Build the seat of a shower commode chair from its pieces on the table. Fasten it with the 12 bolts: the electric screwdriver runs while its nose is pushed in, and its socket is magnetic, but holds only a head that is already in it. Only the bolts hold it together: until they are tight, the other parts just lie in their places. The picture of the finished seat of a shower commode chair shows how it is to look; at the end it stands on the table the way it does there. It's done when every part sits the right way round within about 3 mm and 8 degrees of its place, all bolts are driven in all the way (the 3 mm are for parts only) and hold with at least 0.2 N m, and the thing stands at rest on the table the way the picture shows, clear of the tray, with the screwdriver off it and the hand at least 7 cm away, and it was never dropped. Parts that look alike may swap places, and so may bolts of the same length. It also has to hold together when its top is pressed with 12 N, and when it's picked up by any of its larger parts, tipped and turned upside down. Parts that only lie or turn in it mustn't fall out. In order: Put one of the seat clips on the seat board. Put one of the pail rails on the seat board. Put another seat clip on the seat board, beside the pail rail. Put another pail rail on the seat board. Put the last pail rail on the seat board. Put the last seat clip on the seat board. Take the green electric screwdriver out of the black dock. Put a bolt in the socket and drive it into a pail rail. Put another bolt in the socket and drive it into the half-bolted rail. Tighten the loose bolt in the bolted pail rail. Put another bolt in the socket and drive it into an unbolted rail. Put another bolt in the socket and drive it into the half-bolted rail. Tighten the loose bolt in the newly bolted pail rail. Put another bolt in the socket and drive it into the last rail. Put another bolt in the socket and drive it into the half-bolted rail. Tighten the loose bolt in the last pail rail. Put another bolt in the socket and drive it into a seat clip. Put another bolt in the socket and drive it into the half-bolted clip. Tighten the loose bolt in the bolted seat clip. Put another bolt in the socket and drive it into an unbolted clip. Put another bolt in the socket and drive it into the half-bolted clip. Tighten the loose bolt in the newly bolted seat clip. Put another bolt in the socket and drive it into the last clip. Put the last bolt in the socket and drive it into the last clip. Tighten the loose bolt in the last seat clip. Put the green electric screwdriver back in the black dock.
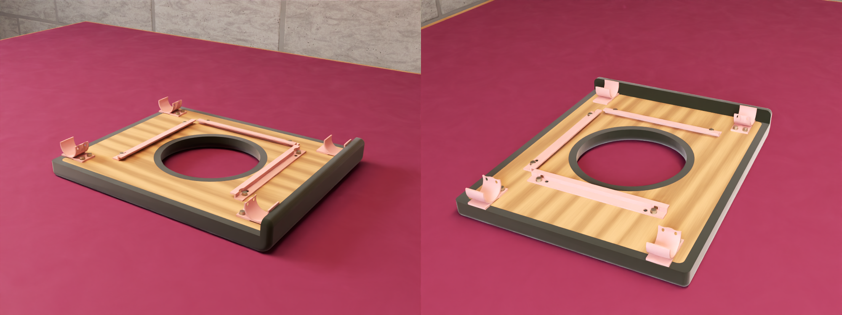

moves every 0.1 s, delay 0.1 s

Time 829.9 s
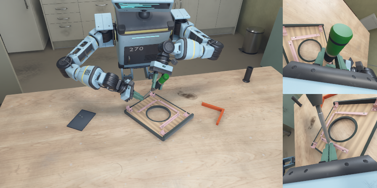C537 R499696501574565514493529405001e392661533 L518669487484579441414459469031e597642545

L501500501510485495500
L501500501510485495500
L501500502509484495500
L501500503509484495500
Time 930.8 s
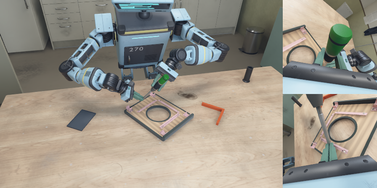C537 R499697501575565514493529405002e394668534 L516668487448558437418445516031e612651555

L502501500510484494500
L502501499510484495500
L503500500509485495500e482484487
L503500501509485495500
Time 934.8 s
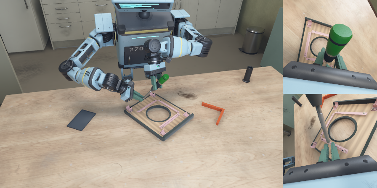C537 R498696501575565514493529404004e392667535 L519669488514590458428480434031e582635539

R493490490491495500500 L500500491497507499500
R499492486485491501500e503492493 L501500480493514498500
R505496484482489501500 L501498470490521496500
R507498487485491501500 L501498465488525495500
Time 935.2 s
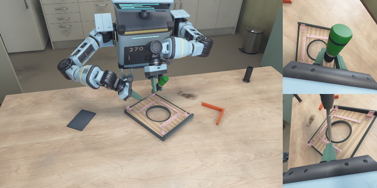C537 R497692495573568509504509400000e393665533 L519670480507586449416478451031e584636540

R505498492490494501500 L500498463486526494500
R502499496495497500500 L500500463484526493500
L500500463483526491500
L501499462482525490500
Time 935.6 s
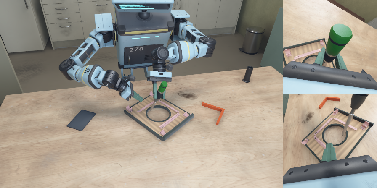C537 R499692493572569507510500400000e395665532 L519670462491570429401484496031e589637541

L500498463482523490500
L500502468484519490500
L500508475487515492500
L499513485492509495500
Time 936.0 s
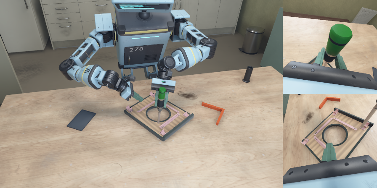C537 R499692493572569507510500400000e395665532 L519671450480557420403498522031e590640542

L500515494496504498500
L499512499
L501508500
hold
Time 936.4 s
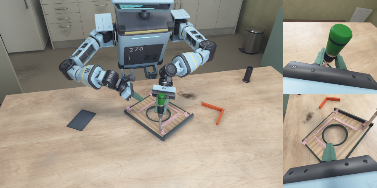C537 R499692493572569507510500400000e395665532 L520677448479554419403500526031e590644542

hold
hold
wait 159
L500500500
L501500499
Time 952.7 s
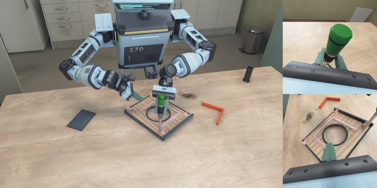C537 R499692493572569507510500400000e395665532 L520677448479555419403500526031e590644542

L502501498
hold
hold
L500500500
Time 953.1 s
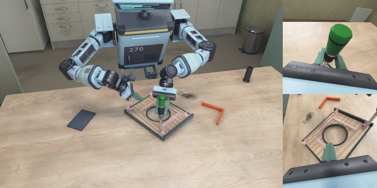C537 R499692493572569507510500400000e395665532 L520677447479555419403500526031e590644542

hold
L500501500
L500501500
L500502500
hold
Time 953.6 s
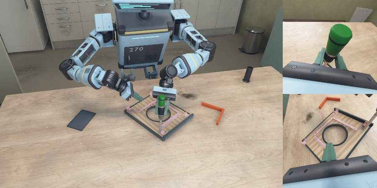C537 R499692493572569507510500400000e395665532 L520678447479554419403500526031e590644542

L500503500
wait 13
L500501500
L500499500
L500499500
L501498500
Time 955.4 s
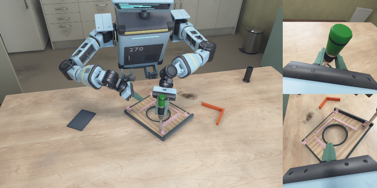C537 R499692493572569507510500400000e395665532 L520678447479555419403500526031e590644542

hold
L501499500
L501500500
L501501500
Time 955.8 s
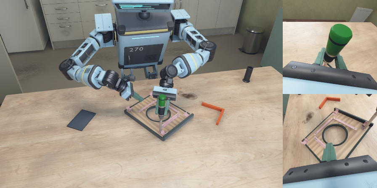C537 R499692493572569507510500400000e395665532 L521678447479555419403500526031e590644542

L500501500
hold
L499500500
hold
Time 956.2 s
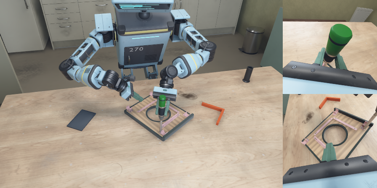C537 R499692493572569507510500400000e395665532 L520678447479555419403500526031e590644542

hold
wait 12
L500500501
L500500502
L500501502
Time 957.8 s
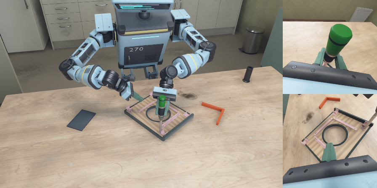C537 R499692493572569507510500400000e395665532 L520679447479555419403500526031e590645542

hold
L499501501
hold
hold
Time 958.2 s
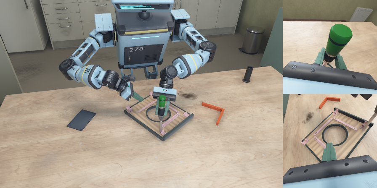C537 R499692493572569507510500400000e395665532 L520679448479554419403500526031e590645542

hold
hold
hold
hold
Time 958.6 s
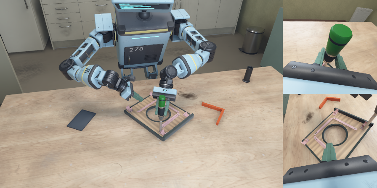C537 R499692493572569507510500400000e395665532 L520679448479554419403500526031e590645542

hold
hold
hold
hold
hold
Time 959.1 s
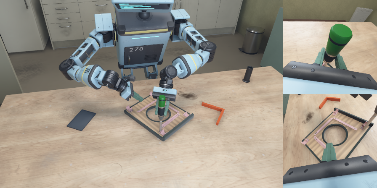C537 R499692493572569507510500400000e395665532 L520679448479554419403500526031e590645542

hold
hold
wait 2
L501501499
L502501498
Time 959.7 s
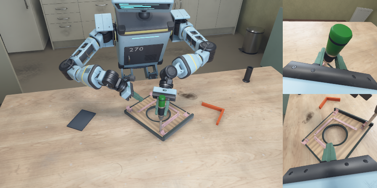C537 R499692493572569507510500400000e395665532 L520679448479554419403500526031e590645542

L502501497
L502501497
hold
hold
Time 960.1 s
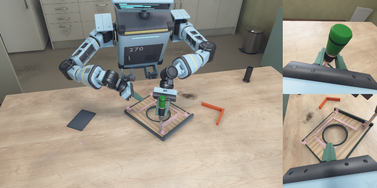C537 R499692493572569507510500400000e395665532 L521679447478555419403500526031e590645542

L501501499
L500501500
hold
hold
hold
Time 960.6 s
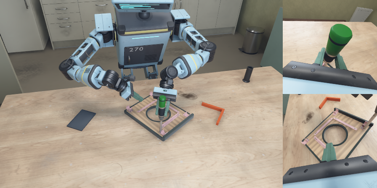C537 R499692493572569507510500400000e395665532 L521679447478555419403500526031e590645542

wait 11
R501501500
R503505500
R506511500
R511519500500500501500 L501503500
R514526500 L501505499
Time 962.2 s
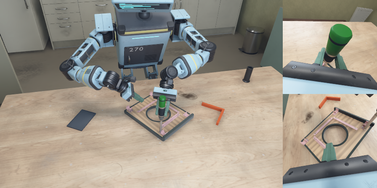C537 R501696493572569507510500400000e397667531 L521679447478554419403500526031e590645542

R512527500 L501507499
R509524501 L500506500
R507521501 L500506500
R506517501
